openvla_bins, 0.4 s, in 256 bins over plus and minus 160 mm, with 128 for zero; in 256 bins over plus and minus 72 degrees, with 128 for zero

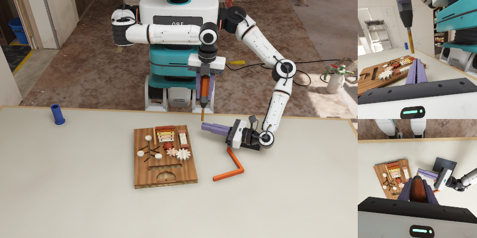R 99 -92 1208, -1 75 66, 97 15 -16, 33. L 110 31 1321, -92 -20 34, 39 -61 69, 2. Base. Camera 975, 0 -75 -66

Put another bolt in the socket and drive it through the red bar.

131 132 140 128 128 128 47 128 128 128 128 128 128 10 128 128 128
